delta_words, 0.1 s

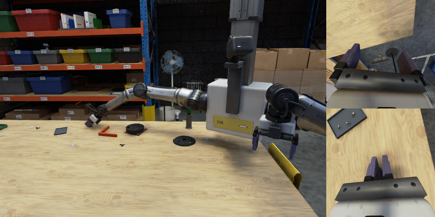R -570 561 1416, -75 65 7, 9 0 100, 12. L 345 336 590, 0 100 0, 83 0 -55, 94. Base. Camera 583, -1 31 95, 100 3 0

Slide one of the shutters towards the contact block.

R right 11 down 4 near 1 ccw 3 tipright 3 L right 1 tipaway 0 B500500500
